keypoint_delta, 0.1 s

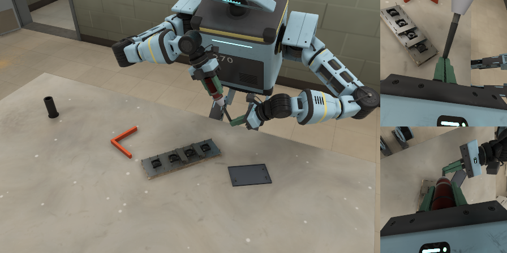R 93 675 1024, 46 87 -21, 71 -49 -51, 36. L 170 801 989, -72 62 32, 40 0 91, 2. Base. Camera 921, 0 64 77, 100 0 0

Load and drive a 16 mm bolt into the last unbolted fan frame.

R502502500505495495492505504 L500499501496497496499497504 B500500500
